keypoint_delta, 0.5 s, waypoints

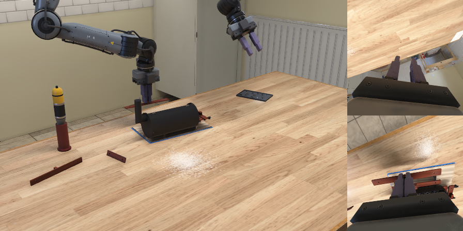R -111 546 1511, 0 100 2, 86 -1 51, 7. L 305 357 1529, 45 77 -46, 89 -36 28, 30. Base. Camera 647, 0 38 93, 100 1 0

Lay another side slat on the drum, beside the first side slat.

R546530482506501504495501497 L500500500500500499500500500 B500500500
